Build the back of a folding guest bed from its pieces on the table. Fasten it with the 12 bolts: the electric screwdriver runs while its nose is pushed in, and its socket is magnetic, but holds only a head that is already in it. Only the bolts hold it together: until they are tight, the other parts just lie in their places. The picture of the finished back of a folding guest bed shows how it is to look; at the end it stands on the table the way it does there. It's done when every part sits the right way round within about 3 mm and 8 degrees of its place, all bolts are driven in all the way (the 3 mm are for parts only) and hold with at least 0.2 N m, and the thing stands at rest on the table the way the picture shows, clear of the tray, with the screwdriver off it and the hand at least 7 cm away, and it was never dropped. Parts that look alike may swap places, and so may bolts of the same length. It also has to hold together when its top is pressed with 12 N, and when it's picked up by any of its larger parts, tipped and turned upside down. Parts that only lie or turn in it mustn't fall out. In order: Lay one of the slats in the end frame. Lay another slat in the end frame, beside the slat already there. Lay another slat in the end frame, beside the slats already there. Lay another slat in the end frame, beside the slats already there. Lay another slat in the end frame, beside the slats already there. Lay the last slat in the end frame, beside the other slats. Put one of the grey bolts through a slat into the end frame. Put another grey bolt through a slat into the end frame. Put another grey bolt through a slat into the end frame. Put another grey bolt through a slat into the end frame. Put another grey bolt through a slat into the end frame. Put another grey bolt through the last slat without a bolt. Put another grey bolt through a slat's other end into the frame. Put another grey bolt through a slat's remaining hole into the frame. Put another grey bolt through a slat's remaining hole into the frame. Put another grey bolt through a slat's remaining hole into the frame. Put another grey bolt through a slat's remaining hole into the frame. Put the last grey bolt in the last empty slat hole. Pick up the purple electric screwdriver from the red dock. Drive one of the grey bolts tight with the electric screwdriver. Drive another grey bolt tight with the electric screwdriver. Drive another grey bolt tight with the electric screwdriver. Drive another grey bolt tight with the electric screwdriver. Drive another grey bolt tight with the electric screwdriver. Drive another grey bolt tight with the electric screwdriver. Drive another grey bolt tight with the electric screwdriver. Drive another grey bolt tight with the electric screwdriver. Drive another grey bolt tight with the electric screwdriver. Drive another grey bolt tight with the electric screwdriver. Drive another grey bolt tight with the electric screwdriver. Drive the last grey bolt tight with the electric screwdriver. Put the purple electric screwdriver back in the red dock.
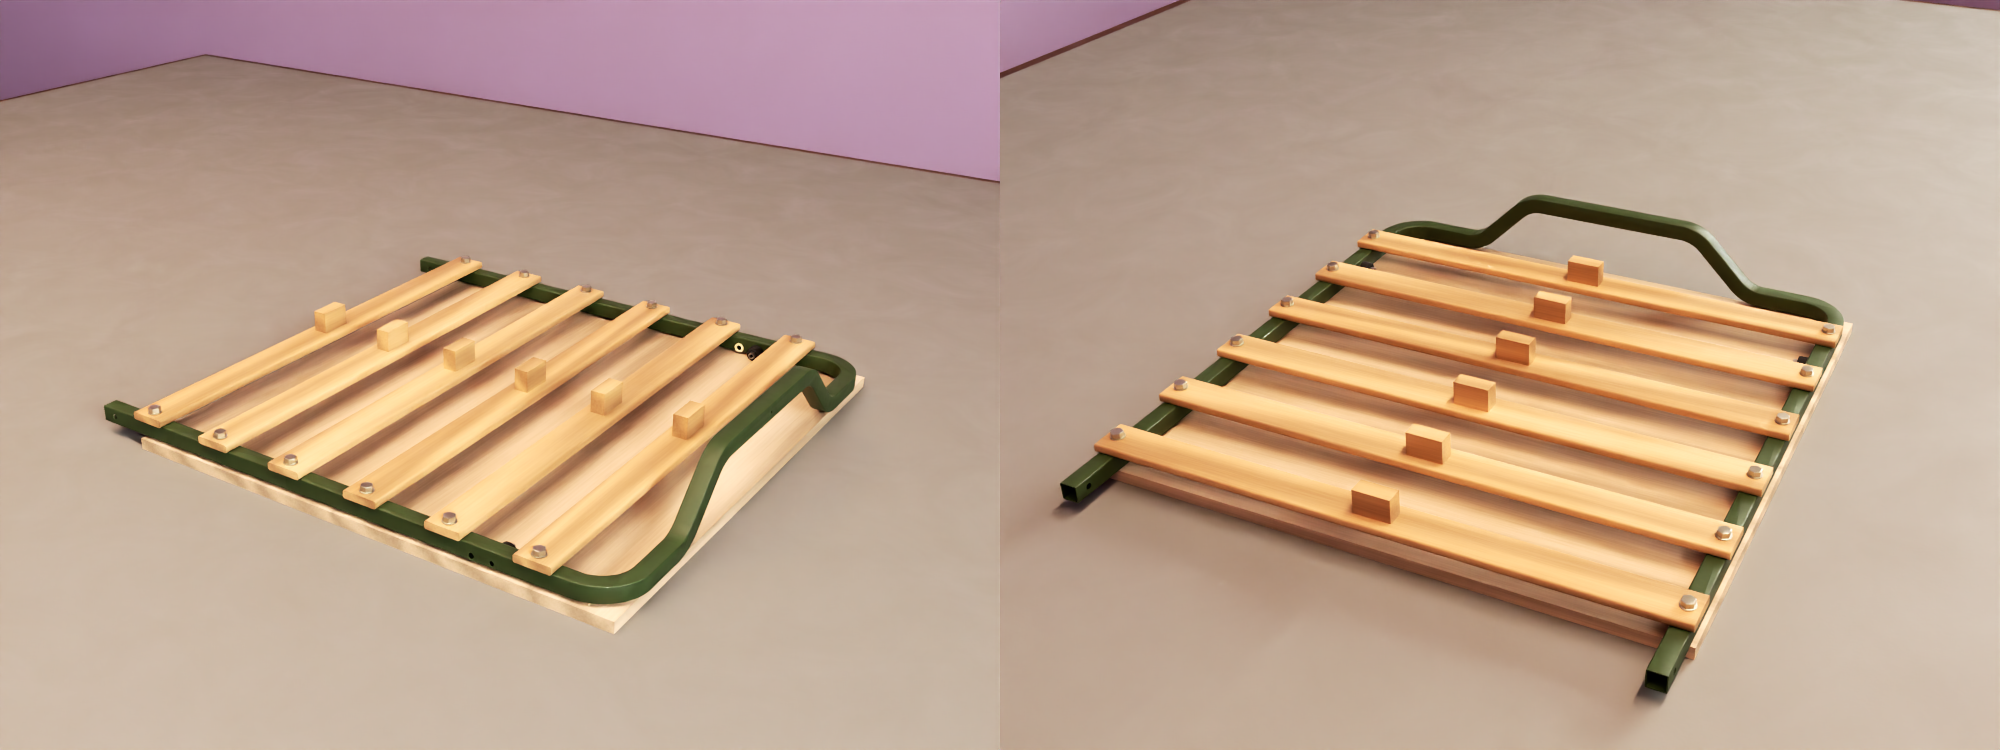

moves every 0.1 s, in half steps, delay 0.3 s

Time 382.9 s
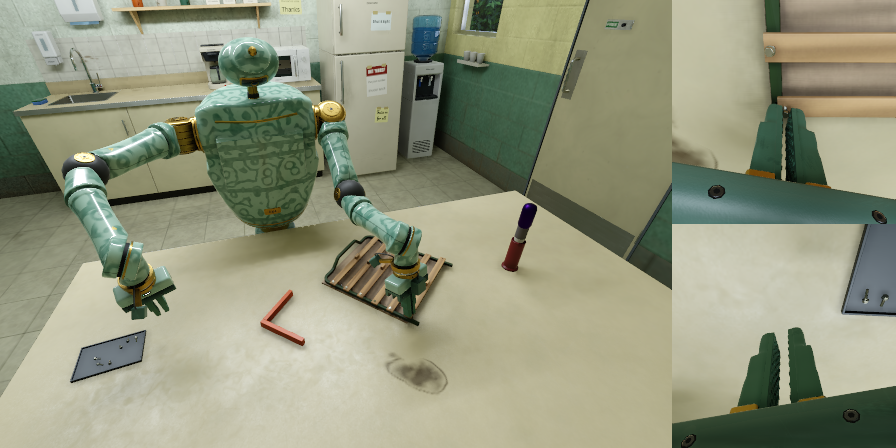C534 R386655391494597525418510443009e348577431 L543666394513598486574500567006e507617468

L498502500
L498502500
L500502500
hold
L500500502
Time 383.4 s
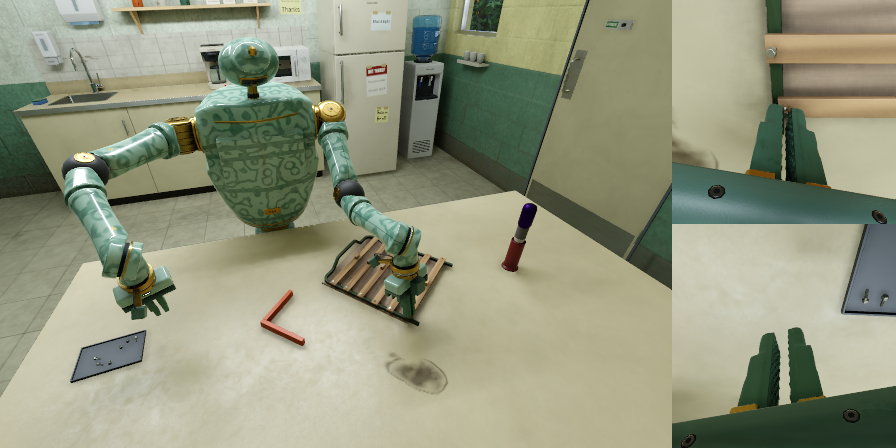C534 R386655391494597525418510443009e348577431 L543666394513598486574500567006e507617468

L498500502
L497502503
L498502500
hold
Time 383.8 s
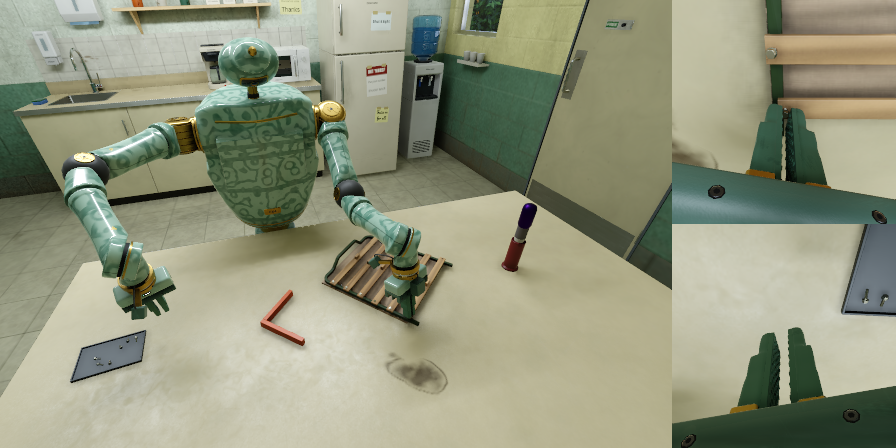C534 R386655391494597525418510443009e348577431 L543667394513598486574500567006e507617468

L500500498
L500500498
hold
L502502498
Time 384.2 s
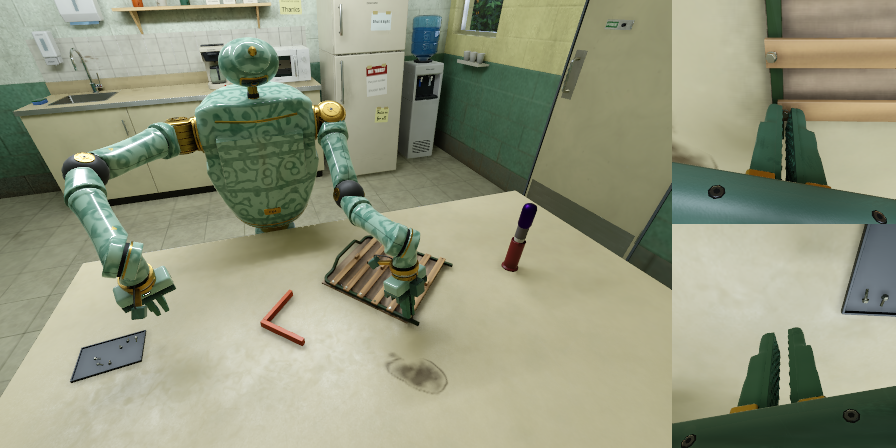C534 R386655391494597525418510443009e348577431 L542667394513598486574499567006e507617468

L502502500
hold
hold
hold
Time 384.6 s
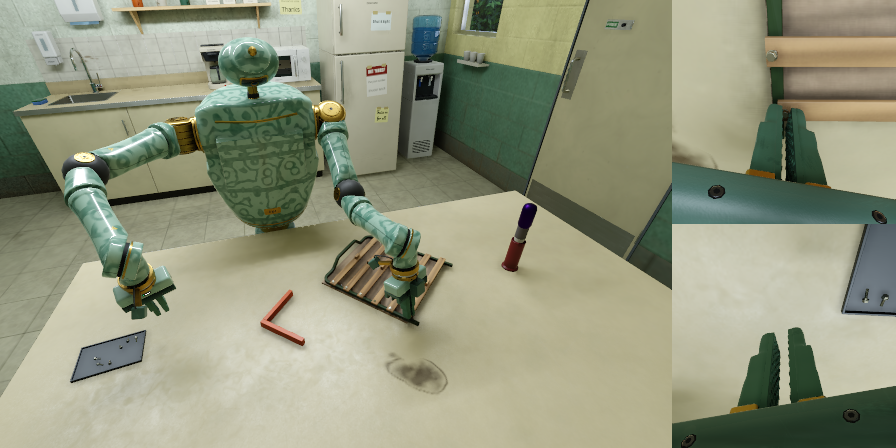C534 R386655391494597525418510443009e348577431 L543667394513598486574499567006e507617468

hold
hold
hold
Le487494495
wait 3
